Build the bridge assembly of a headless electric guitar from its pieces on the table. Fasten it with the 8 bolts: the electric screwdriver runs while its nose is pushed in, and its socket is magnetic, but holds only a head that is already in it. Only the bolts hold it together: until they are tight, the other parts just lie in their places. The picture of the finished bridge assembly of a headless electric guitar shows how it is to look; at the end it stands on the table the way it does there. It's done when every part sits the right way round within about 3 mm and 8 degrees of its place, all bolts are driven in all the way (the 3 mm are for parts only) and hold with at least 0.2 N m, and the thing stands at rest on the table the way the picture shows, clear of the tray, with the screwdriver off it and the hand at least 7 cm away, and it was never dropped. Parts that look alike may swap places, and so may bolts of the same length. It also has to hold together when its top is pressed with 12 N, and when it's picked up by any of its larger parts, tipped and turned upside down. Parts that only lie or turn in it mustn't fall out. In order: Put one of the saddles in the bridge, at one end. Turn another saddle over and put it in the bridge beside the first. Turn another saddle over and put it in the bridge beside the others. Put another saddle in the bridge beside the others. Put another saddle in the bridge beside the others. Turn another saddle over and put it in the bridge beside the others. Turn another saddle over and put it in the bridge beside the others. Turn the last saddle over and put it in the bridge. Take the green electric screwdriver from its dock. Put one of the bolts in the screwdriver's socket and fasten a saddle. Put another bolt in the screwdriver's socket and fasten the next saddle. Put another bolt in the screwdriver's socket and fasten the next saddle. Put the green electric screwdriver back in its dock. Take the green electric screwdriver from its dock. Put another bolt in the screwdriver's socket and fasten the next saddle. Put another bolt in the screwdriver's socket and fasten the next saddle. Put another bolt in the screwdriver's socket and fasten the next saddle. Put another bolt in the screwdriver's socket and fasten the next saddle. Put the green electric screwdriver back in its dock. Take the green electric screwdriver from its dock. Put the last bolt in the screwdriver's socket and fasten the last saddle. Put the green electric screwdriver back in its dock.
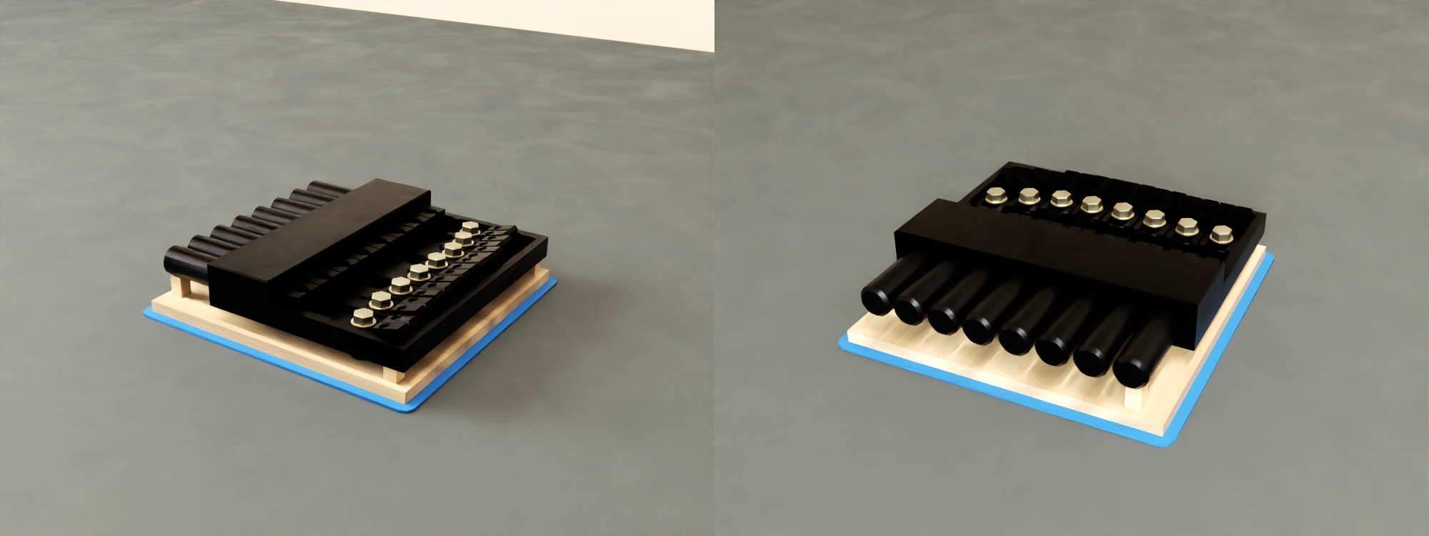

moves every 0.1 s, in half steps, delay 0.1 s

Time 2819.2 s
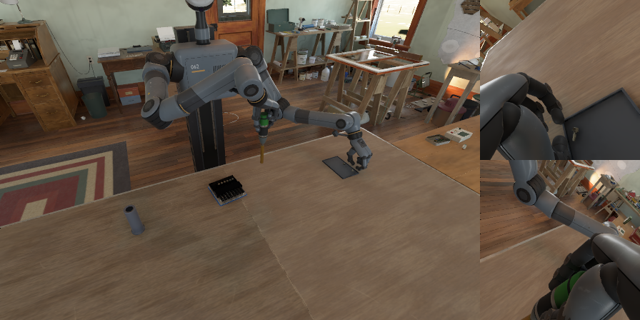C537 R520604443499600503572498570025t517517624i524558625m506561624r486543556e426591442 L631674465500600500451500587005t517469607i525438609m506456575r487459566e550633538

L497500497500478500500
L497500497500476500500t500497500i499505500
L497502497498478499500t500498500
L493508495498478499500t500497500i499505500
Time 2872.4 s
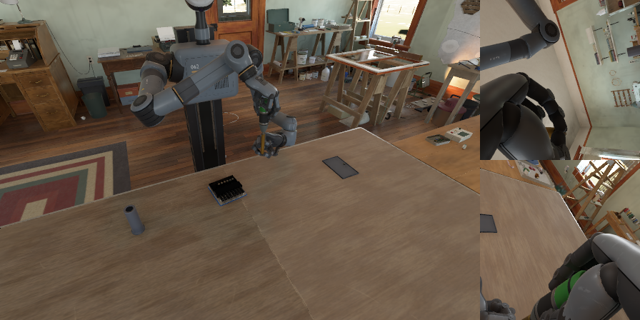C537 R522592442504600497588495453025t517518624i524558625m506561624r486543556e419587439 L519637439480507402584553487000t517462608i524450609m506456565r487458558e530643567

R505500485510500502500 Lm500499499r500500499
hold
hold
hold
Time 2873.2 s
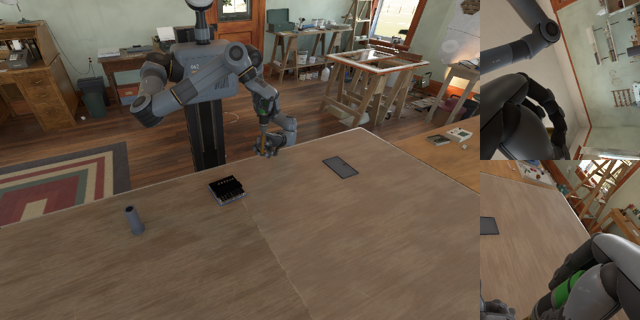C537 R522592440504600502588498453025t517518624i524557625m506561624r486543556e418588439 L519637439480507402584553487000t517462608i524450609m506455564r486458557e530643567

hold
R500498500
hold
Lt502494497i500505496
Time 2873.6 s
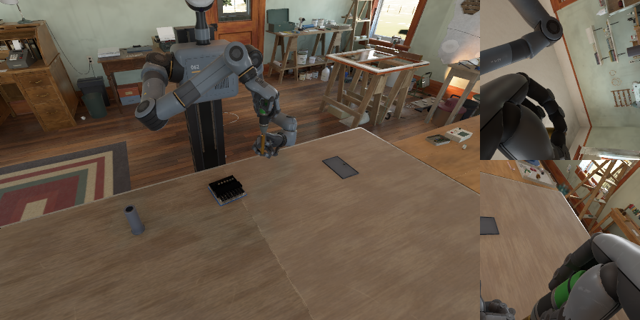C537 R523592440504600503588498453025t517518624i524557625m506561624r486543556e420592441 L519637439480507402584553487000t517462608i524450609m506455564r486458557e530643567

Lt502495498i500504498
Lt502496498i500503498
Lr500500501
Lt501497498i500502498m500501502
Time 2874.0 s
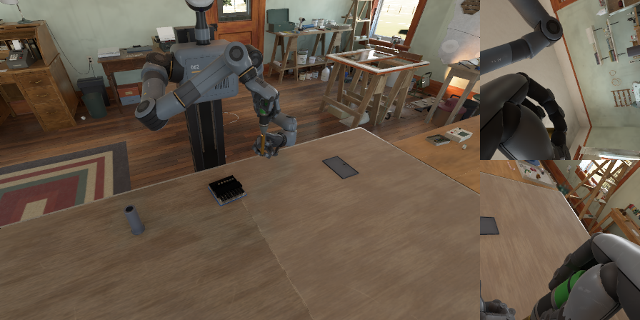C537 R523592440504600503588498453025t517518624i524557625m506561624r486543556e420592441 L519637439480507402584553487000t517462608i524450609m506455564r486458557e530643567

L500504500t501497499r500501502
L500510500i500502499m500501503r500501503
L500518500t501498499i500501499m500500503
L500522500m500500503r500501503
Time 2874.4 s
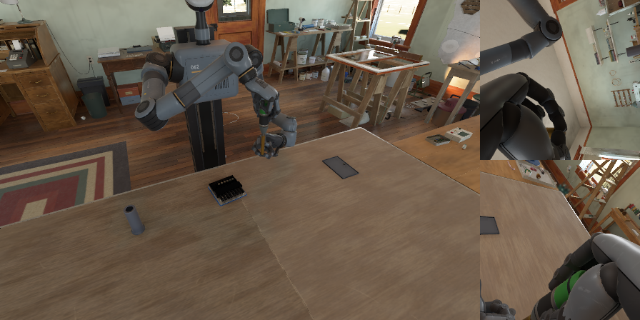C537 R523593440504600503588498453025t517518624i524558625m506561624r486543556e420592441 L519639439480506402584553487000t517462607i524449609m506456566r487459559e530643566

L499518502m500500503
Lr500500502
Li500501500
Lm500500501r500500501
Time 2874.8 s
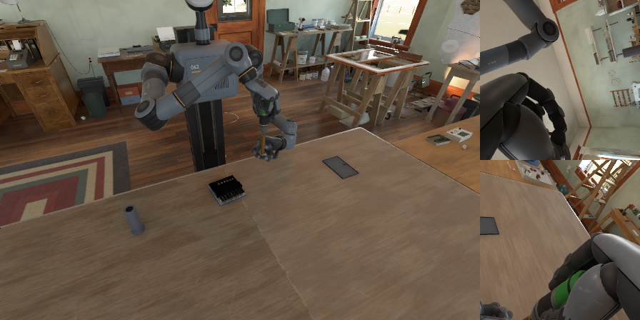C537 R523592440504600503588498453025t517518624i524558625m506561624r486543556e420592441 L519642439480506402584553487000t518461607i524450608m506456570r487459562e529644566

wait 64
Rm500482490
hold
hold
hold
hold
hold
hold
hold
hold
hold
hold
hold
hold
hold
hold
hold
hold
L501500503t499500500
L502500510t499503500i500497500m500500502r500500502
L504500521t500506501i501491500m500500504r500500503
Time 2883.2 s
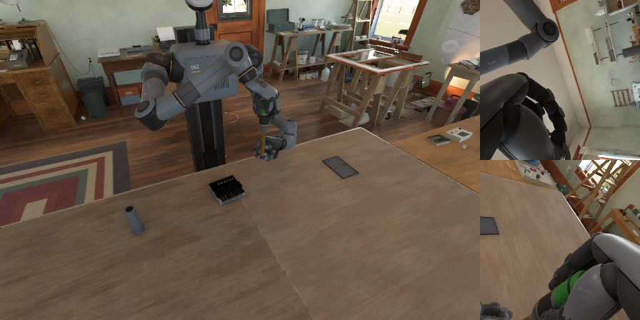C537 R523592440504600503588498453025t517518624i524557625m506561624r486543556e420592441 L520642439480507402584553487000t517461607i524450609m506456571r487459563e529644566

L507500534t500507501i501489501m500500504r500501504e502492529
R493500501500498500500 L510500546i501492500
R479512502500492500500 L513500560r500500501
R461526500500484500500 L514498557501498498500i500499500
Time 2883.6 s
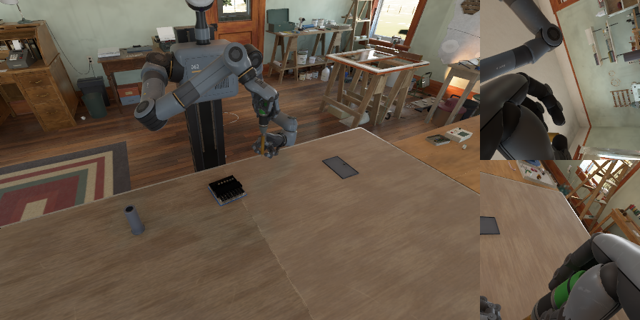C537 R522593440504600503589498454025t517518624i524557625m506561624r486543556e420592441 L522642447480507402584553487004t517468608i525439609m506456575r487460567e529642572

R439536499500478500500 L517502536505492498500
R426544498500474500500 L526506516512484499500
R423548496499472502500 L537510510518478499500
R425548497501472503500 L545512511521472498500
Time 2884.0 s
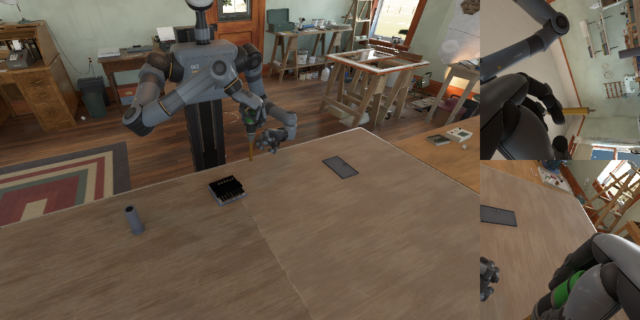C537 R509602440504600503595497470025t517518624i524557625m506561624r486543556e406599443 L527643454489513402585553497005t517469608i525439609m506456575r487460566e527640582

R425546497502472501500 L551516514521470498500e506480542
R425546497500472500500 L551516514522470501500
R425546497500472500500 L549516513523470503500
R425546497501472503500 L547516512523470503500
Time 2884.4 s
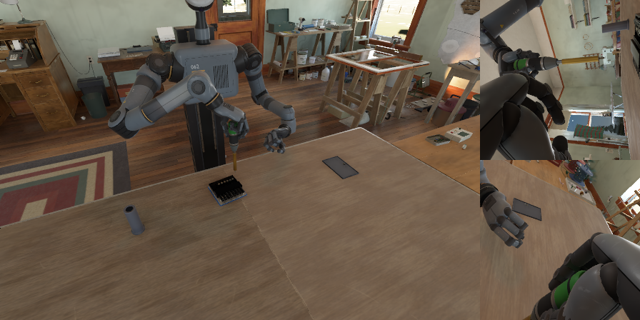C537 R492612439503600504599497490025t517518624i524557625m506561624r486543556e389605449 L538647457509529405583551524005t517469608i525439609m506456575r487460566e528636590

R425546497501474503500 L547516512523470503500
R430542500502476501500 L549514513522470505500
R444534499500478500500 L551514514519470506500
R461528498499484502500 L551514514519470506500e482500507
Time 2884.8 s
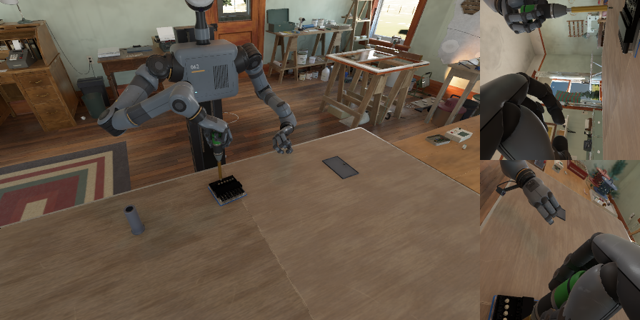C537 R477622439502600505600497509025t517518624i524557625m506561624r486543556e374608458 L549650460527545415573548549005t517469608i525439609m506456575r487460566e533630596

R481526498 L550512511520470509500
R495524498 L550514511520468509500
R501516498m500482491 L550518511520468509500
R502508501 L552520512521468512500
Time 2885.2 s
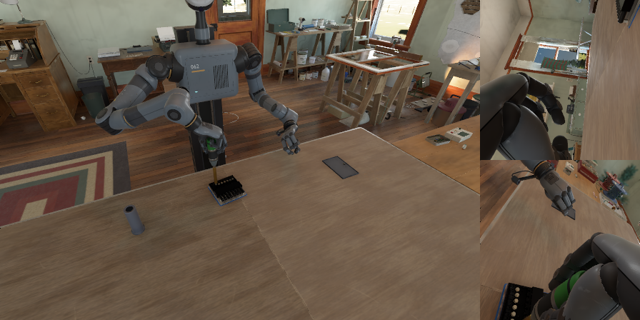C537 R473628438501600505599498514025t517518624i524557625m506561624r486543556e370608462 L560653463541558430557544570005t517469608i525439609m506456575r487460566e525634595

Rt501529493 L552520512520468515500e443532451
L552518512518468514500e470522458
L552516512518470514500e493514466
Ri500491497 L552516510517470516500e508510471
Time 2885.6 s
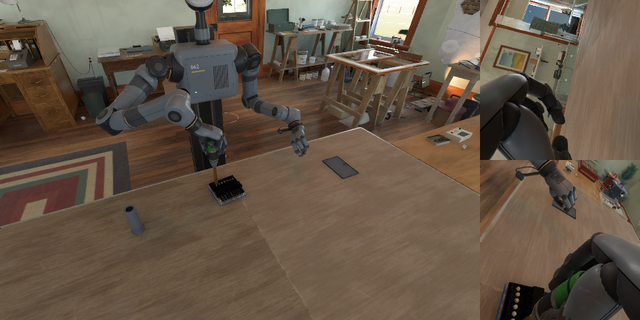C537 R473628439501600505599498514025t517517624i524557625m506561624r486543556e370609462 L571658466548571449535538586005t517469608i525439609m506456575r487460566e514640586

Ri500491497 L553516508514470517500e518508473
Ri500491497 L555518509514470517500e527508475
R500498500 L556516512514470517500e532506477
Rt501529492 L556514512512470518500
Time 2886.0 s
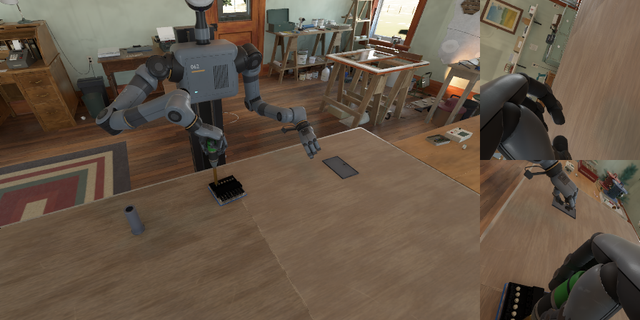C537 R473628439501600504599498514025t517517624i524557625m506561624r486543556e370609462 L582661469547582468511531595005t517469608i525439609m506456575r487460566e518642580

L554514511509470519500
L552516510509470519500e516508459
L552514510509470519500e536500472
L555512514509470519500
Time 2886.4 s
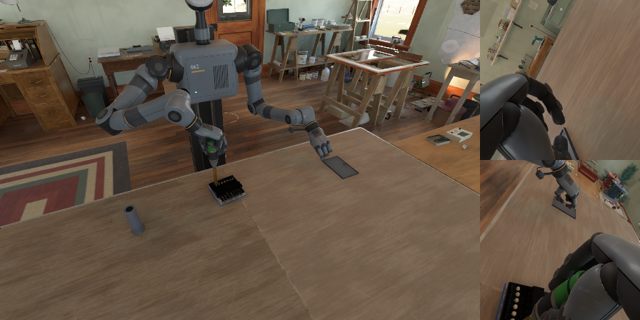C537 R473628438501600504599498514025t517518624i524557625m506561624r486543556e370609462 L593665471539590484486523596005t517469608i525439609m506456575r487460566e522644572

L557514514506470520500
L556514512504470521500
L557514510504470521500
L556514512504472521500
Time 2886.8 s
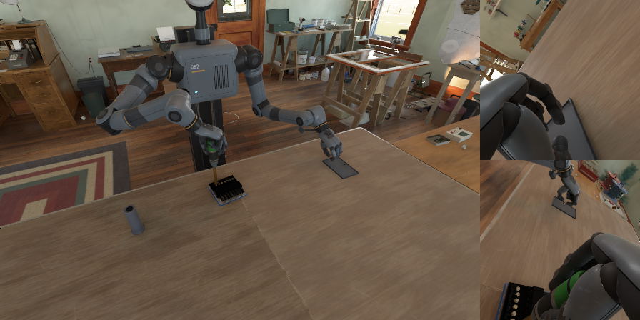C537 R473628439501600504599498514025t517518624i524557625m506561624r486543556e370609462 L605668474526596495462515591005t517469608i525439609m506456575r487460566e529644565

L557516514502472521500
L557516514499470522500
L557514514499470522500
L552514512498472519500
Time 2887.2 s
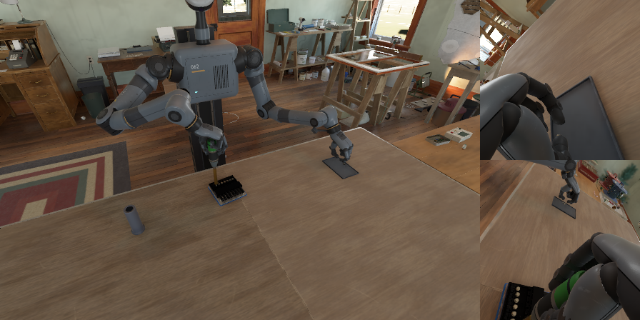C537 R473628439501600504599498514025t517518624i524557625m506561624r486543556e370609462 L617671476510600500441506581005t517469608i525439609m506456575r487460566e535643556

L542512510497478516500
L529508508498484510500
L515502506
L504500502500498500500
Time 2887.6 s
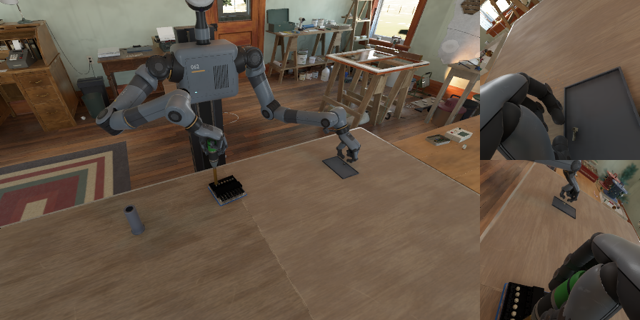C537 R473628438501600504599498514025t517518624i524557625m506561624r486543556e370609462 L624674478499600500430500571005t517469608i525439609m506456575r487460566e540640550

L500498500
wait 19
Rt502529493
hold
hold
hold
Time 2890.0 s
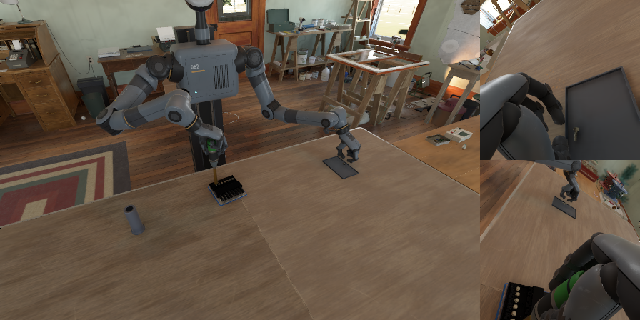C537 R473628439501600505599498514025t517518624i524557625m506561624r486543556e370609462 L625673478500600500430500571005t517469608i525439609m506456575r487460566e541640550

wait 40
Rt502529492
hold
hold
hold
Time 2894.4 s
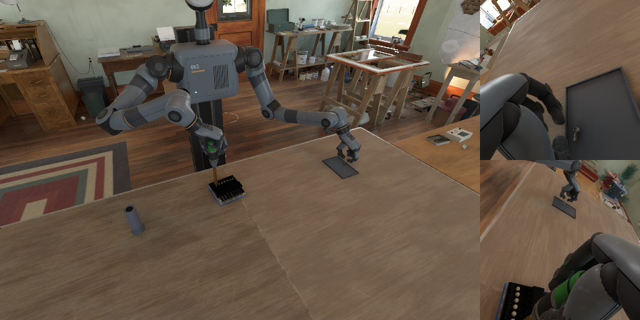C537 R473628439501600505599498514025t517518624i524557625m506561624r486543556e370609462 L625673478500600500430500571005t517469608i525439609m506456575r487460566e541640550

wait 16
Rt501529493
hold
hold
Rt501529492i500490496
hold
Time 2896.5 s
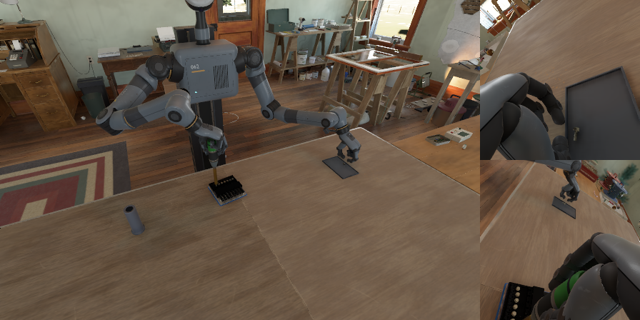C537 R473628439501600505599498514025t517518624i524557625m506561624r486543556e370609462 L625673478500600500430500571005t517469608i525439609m506456575r487460566e541640550

hold
Ri500491497
Ri500491497
hold
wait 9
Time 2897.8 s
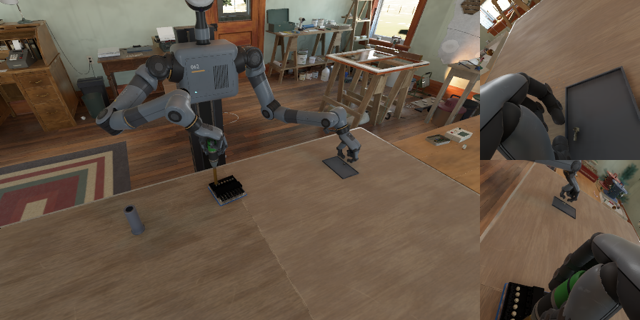C537 R473628439501600505599498514025t517518624i524558625m506561624r486543556e370609462 L625673478500600500430500571005t517469608i525439609m506456575r487460566e541640550

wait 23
R499498502
R501500503
R501500503
R499500502
R499500502
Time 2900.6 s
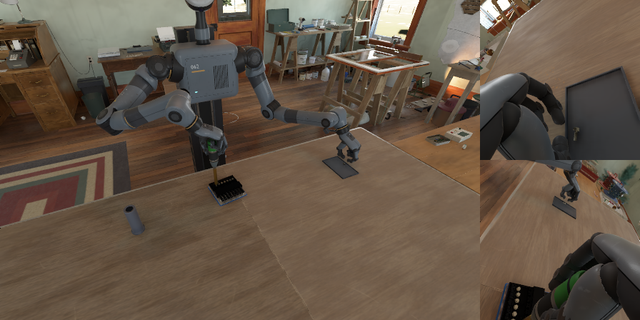C537 R473629439501600504599498514025t517518624i524558625m506561624r486543556e370609462 L625673478500600500430500571005t517469608i525439609m506456575r487460566e541640550

hold
hold
R500500500
hold
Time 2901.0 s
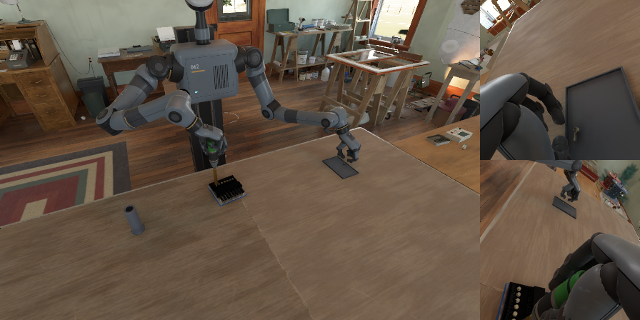C537 R473629439501600504599498514025t517518624i524558625m506561624r486543556e370609462 L625673478500600500430500571005t517469608i525439609m506456575r487460566e541640550

R500500500
hold
R500500500
R500502500
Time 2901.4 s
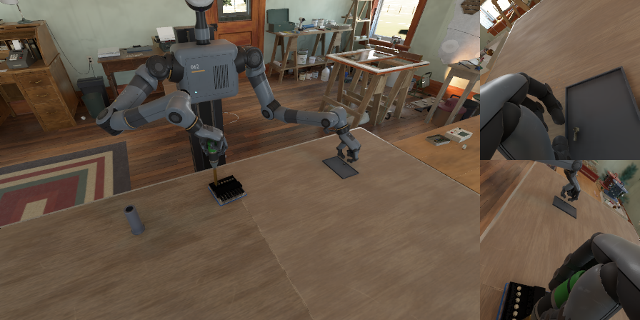C537 R473630439501600505599498514025t517518624i524558625m506561624r486543556e370609462 L625673478500600500430500571005t517469608i525439609m506456575r487460566e541640550

R502502501
R501502503
hold
R499502502
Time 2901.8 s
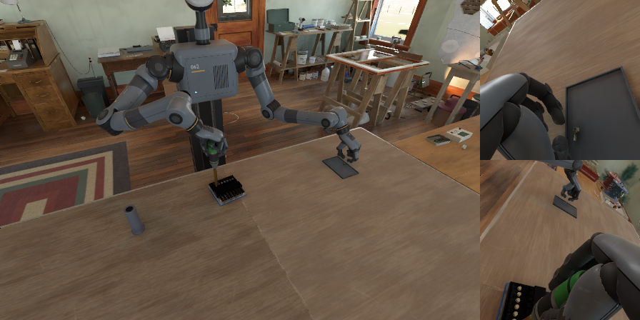C537 R474631439501600505599498514025t517518624i524558625m506561624r486543556e370610463 L625673478500600500430500571005t517469608i525439609m506456575r487460566e541640550

hold
R500502500
R500498500
hold
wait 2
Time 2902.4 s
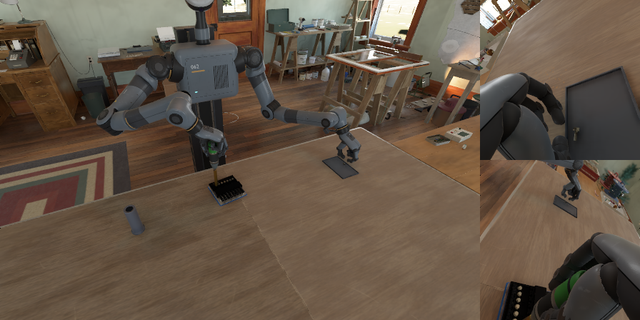C537 R474631439501600505599498514025t517518624i524557625m506561624r486543556e370610463 L625673478500600500430500571005t517469608i525439609m506456575r487460566e541640550

hold
hold
hold
hold
hold
hold
hold
hold
hold
hold
Ri500490496
hold
hold
hold
hold
hold
hold
hold
hold
hold
hold
hold
hold
hold
hold
hold
hold
hold
hold
hold
hold
hold
hold
hold
Ri500491497
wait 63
R500500500
R500502500
R499504502
R499506502
R500508500
R498508499
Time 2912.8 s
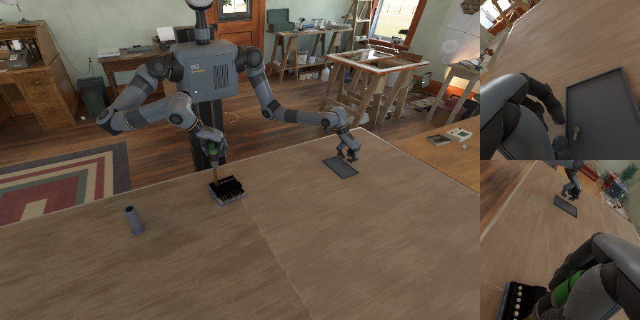C537 R474631439501600504599498514025t517518624i524558625m506561624r486543556e370610463 L625673478500600500430500571005t517469608i525439609m506456575r487460566e541640550

hold
hold
R500508500
hold
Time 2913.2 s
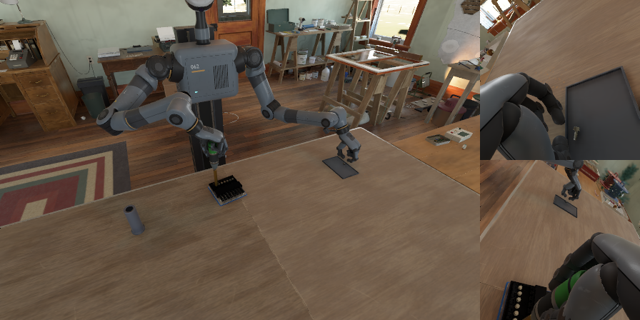C537 R474632439501600504599498514025t517518624i524558625m506561624r486543556e370610463 L625673478500600500430500571005t517469608i525439609m506456575r487460566e541640550

hold
R497508501
hold
hold
